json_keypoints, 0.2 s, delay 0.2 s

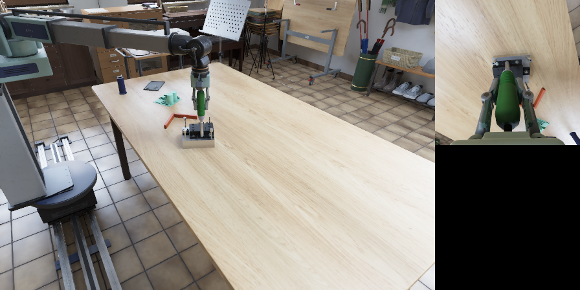R 610 -817 949, 0 1 -100, -88 48 1, 30. Base. Camera 128 -1711 1428, 44 71 -55, 85 -53 1
{"arm": {"points": [610.7, -817.4, 1069.1, 632.3, -828.9, 949.0, 588.1, -804.6, 949.3]}, "base": [0.0, 0.0, 0.000]}

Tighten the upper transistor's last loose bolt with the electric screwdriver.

{"arm": {"points": [610.9, -817.8, 1081.9, 619.1, -821.7, 961.8, 601.3, -811.9, 962.0]}}
